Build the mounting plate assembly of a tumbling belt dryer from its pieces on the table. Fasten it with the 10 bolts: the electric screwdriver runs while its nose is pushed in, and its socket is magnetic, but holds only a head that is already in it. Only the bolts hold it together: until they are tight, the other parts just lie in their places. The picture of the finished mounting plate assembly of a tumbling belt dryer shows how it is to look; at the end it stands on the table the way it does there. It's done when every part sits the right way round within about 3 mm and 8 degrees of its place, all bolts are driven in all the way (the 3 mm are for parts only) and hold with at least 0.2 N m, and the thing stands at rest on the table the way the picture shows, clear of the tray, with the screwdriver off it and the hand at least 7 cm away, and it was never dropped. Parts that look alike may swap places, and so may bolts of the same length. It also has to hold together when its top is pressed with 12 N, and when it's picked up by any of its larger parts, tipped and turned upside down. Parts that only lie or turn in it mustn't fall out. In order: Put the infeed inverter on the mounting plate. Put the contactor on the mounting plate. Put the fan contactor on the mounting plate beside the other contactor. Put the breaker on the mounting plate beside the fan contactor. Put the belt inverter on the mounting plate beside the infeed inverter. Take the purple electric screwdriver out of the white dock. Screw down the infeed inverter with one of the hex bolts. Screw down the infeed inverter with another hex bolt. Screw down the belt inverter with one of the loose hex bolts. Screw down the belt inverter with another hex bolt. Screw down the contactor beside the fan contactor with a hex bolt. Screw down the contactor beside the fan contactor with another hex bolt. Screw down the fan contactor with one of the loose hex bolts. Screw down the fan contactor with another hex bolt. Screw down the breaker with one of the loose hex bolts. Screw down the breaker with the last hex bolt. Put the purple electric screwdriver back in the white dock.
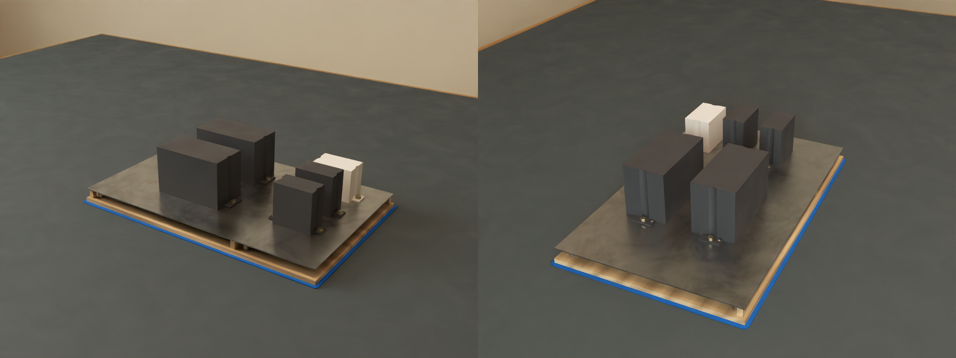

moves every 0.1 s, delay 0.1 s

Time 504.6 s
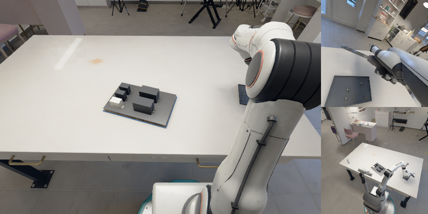C550 R620631378517599500571488431000t593635613i530546598m508546582r484547578l459559564e554541302 E500550

R483510510511524505500
R483511511510525505500
R482510512510525506500
R482510513509525506500
R481509514508525506500
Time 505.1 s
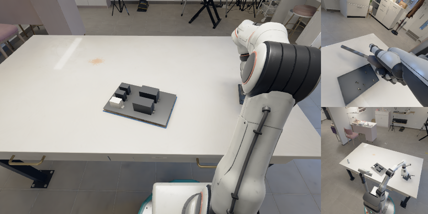C551 R611638385512598514532509406000t593635613i530546598m508546582r484547578l459559564e557546310 E500550

R480510514507525507500
R480509515506525508500
R479508516505525508500
R478506517504525509500
R478505517504525509500
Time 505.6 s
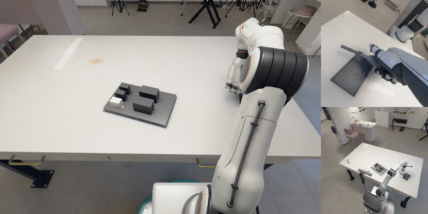C551 R600644394510598519482521404000t593635613i530546598m508546582r484547578l459559564e561553318 E500550

R479504517503524509500
R482503514502520509500
R487501511501514507500
R493501506501508505500
R498502501501503502500
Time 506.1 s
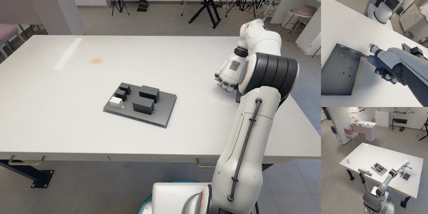C551 R588647403504598519441517421000t593635613i530546598m508546582r484547578l459559564e565561325 E500550

R501502499501501501500
hold
hold
hold
hold
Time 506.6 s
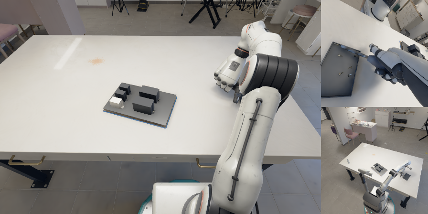C551 R589648403503598520439517422000t593635613i530546598m508546582r484547578l459559564e566561324 E500550

hold
hold
hold
R499499499499500499500
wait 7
R500498498
hold
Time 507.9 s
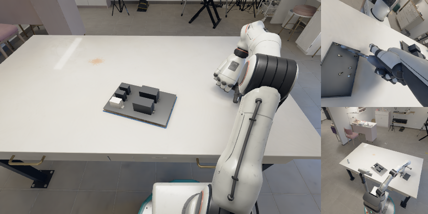C551 R588648403504598519440517422000t593635613i530546598m508546582r484547578l459559564e566561325 E500550

R500498499
hold
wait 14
R499500499500500499500
R499502499499499498500
R499503498
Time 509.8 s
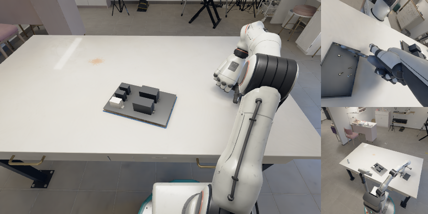C551 R588648403504598519440518422000t593635613i530546598m508546582r484547578l459559564e565561324 E500550

R501504497
R502503495
R502502495
R501501496
R502502497
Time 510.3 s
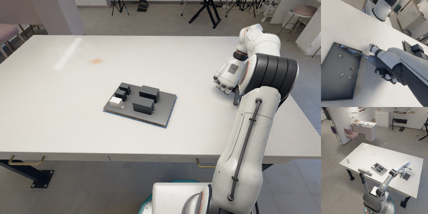C551 R589651401505598518441518422000t593635613i530546598m508546582r484547578l459559564e565561324 E500550

R502502497
R502501497
R501500498
hold
hold
hold
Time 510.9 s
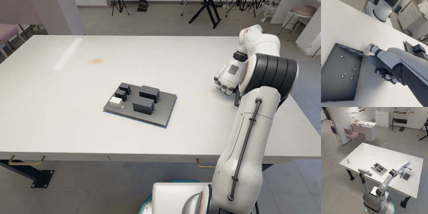C551 R590652401506598517441518421000t593635613i530546598m508546582r484547578l459559564e565561324 E500550

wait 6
R501499499
R502499499
R503499499
R503499499
R503500502
R502500505
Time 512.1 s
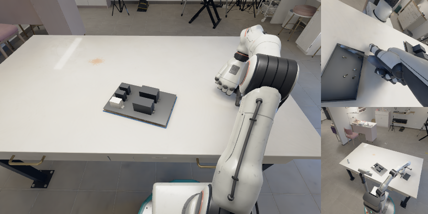C551 R591652401506598517441518421000t593635613i530546598m508546582r484547578l459559564e566561325 E500550

hold
R501500501
R501500499
R501500498
R501500498
R501501498
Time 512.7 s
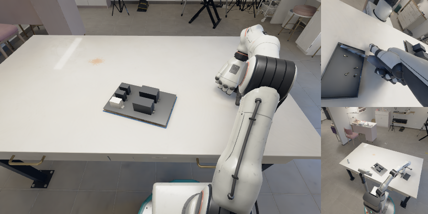C551 R592652402507598517441518421000t593635613i530546598m508546582r484547578l459559564e566563326 E500550

R501501497
R501501496
R501501496
R502501496
R502501496
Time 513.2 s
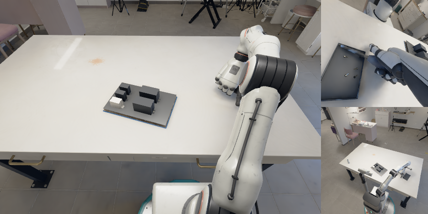C551 R592652401507598517441518421000t593635613i530546598m507546582r484547578l459559564e566562325 E500550

R502501496
hold
R501500498
hold
hold
hold
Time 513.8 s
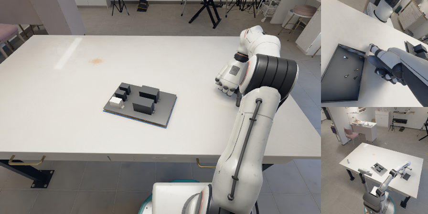C551 R592652400507598516442518421000t593635613i530546598m507546582r484547578l459559564e566561325 E500550

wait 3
R501499499
R501496499
R500492500
R498488502
R494487505
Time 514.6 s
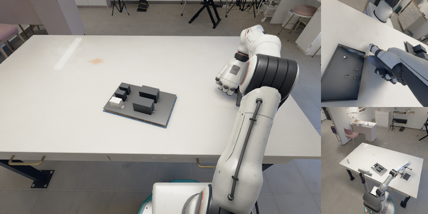C551 R592651400506598517441517421000t593635613i530546598m508546582r484547578l459559564e566561324 E500550

R491491508
R491496509
R493497507
R496497503
R498498500
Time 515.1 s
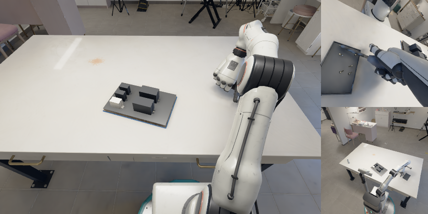C551 R589648404505598518441518421000t593635613i530546598m508546582r484547578l459559564e565563326 E500550

hold
hold
hold
hold
hold
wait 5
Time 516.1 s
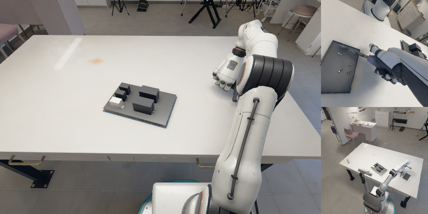C551 R588648405505598518441518422000t593635613i530546598m508546582r484547578l459559564e565563326 E500550

hold
hold
hold
hold
hold
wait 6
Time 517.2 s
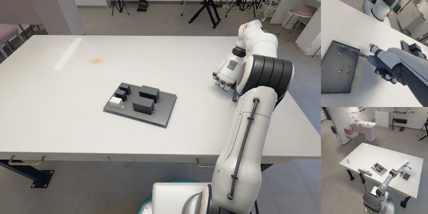C551 R588648405505598518441518422000t593635613i530546598m508546582r484547578l459559564e565563326 E500550

hold
hold
hold
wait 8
R499496500
R499492500
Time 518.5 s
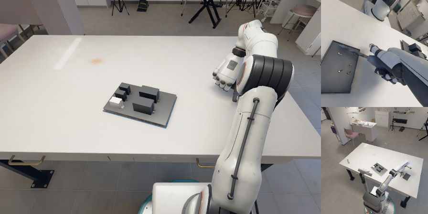C551 R588648405505598518441518422000t593635613i530546598m508546582r484547578l459559564e565563326 E500550

R496486498500500501500
R491481497501499502500
R480475497502498503500
R470471497503497505500
R463468497504496507500
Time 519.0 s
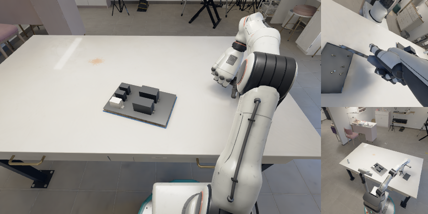C551 R581639404501598521442518421000t593635613i530546598m508546582r484547578l459559564e563559324 E500550

R461468496504496508500
R458467496504496508500
R457468496504495509500
R457468496504495510500
R457468496504495510500
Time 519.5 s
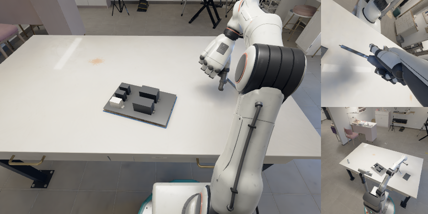C551 R559622404485594529446517418000t593635613i530546598m508546582r484547578l459559564e556550316 E500550

R457469495504495510500
R457470495504495510500
R457472495503495511500
R456473495503494511500
R455474495504494512500
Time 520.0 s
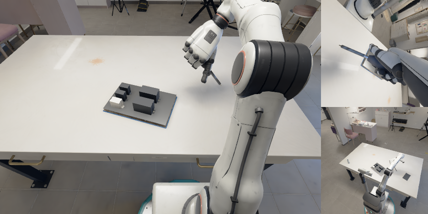C550 R534606402465587534451514414000t593635613i530546598m508546582r484547578l459559564e551544309 E500550

R455475494504494512500
R454476493504494513500
R455479494503494512500
R455482494503494513500
R454483494503494513500
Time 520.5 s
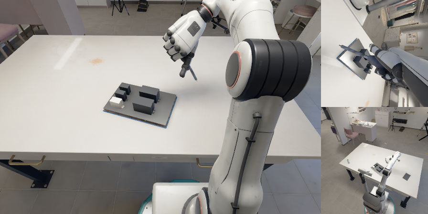C550 R508594399444575535458511410000t593635613i530546598m508546582r484547578l459559564e546542305 E500550

R456486494503494513500
R458489495503493513500
R459492496502493514500
R460494496502494513500
R461497497502494513500
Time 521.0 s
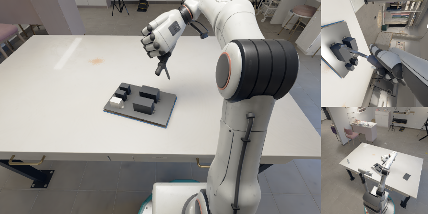C550 R481587397422555530468506406000t593635613i530546598m508546582r484547578l459559564e541542306 E500550

R461499497501494513500
R462504498501494513500
R463506498501495513500
R467511499501495512500
R470514500501495510500
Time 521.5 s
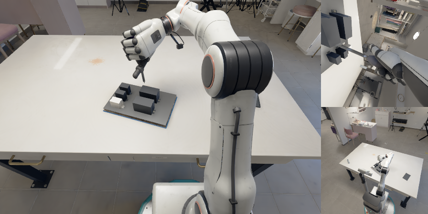C551 R461588396410536523476502403000t593635613i530546598m508546582r484547578l459559564e537545311 E500550

R478519501500497507500
R485522501500499504500
R492523501
R495519501500500500500
R497516501
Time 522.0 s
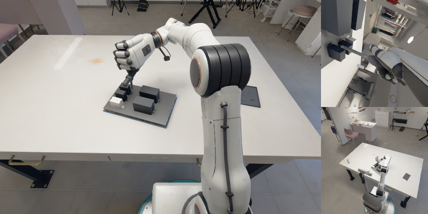C551 R450599396405526519481500402000t593635613i530546598m508546582r484547578l459559564e532551318 E500550

R497513501
R498509501
R500505500
hold
hold
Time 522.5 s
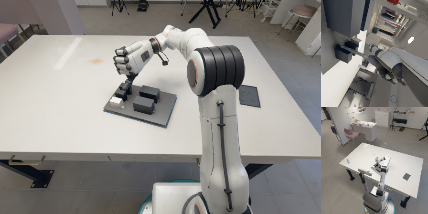C551 R449605397405526519481500402000t593635613i530546598m508546582r484547578l459559564e532553320 E500550

R501498499
R501498499500500498500
hold
R501498499
hold
hold
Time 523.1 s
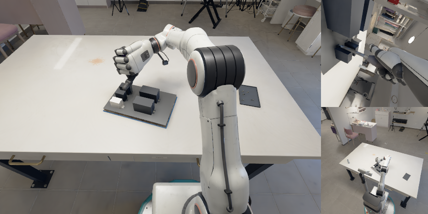C551 R449604397406528519480500402000t593635613i530546598m508546582r484547578l459559564e532553320 E500550

hold
hold
hold
hold
hold
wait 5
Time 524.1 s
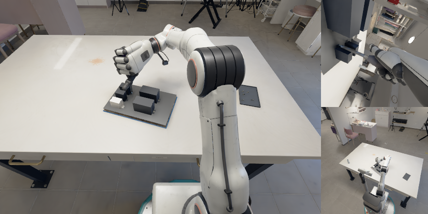C551 R449605397406528519480500402000t593635613i530546598m508546582r484547578l459559564e532553320 E500550

hold
hold
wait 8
R500499499
R498499500
R498499500
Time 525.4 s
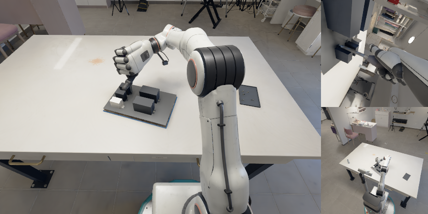C551 R449605397406528519480500402000t593635613i530546598m508546582r484547578l459559564e532553320 E500550

R499500500
R500500499
R500500499
R501500499
hold
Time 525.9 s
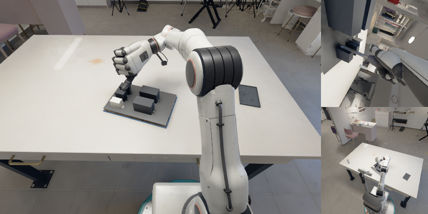C551 R448606397406528519480500402000t593635613i530546598m508546582r484547578l459559564e531553321 E500550

R502500499
hold
R501500499
hold
R501500499
